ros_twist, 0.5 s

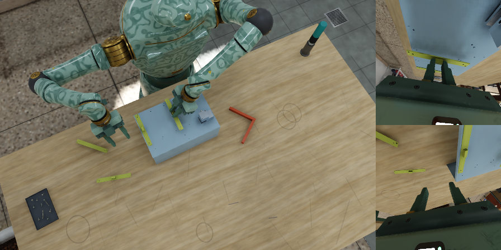R 447 -368 215, 46 15 -88, -5 99 15, 52. L 422 -128 181, 0 -53 -85, 100 1 0, 17. Base. Camera 862 -271 1384, -29 13 -95, 43 90 0

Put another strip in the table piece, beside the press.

right_twist: {linear: {x: 0.000, y: 0.000, z: 0.000}, angular: {x: 0.00, y: 0.00, z: 0.00}}
right_gripper: {position: 0.052}
left_twist: {linear: {x: -0.001, y: -0.007, z: -0.006}, angular: {x: 0.00, y: 0.00, z: 0.00}}
left_gripper: {position: 0.000}
cmd_vel: {linear: {x: 0.000, y: 0.000}, angular: {z: 0.000}}
